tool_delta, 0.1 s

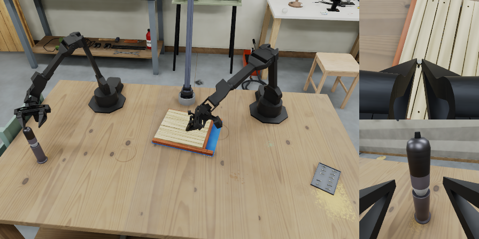R -665 839 895, 24 26 -94, -97 0 -25, 60. L 41 919 963, -54 84 -3, 10 9 99, 6. Camera 1005, 0 66 75, 100 0 0

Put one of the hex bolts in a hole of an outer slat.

R500500500500500500500 L537512524495505497496
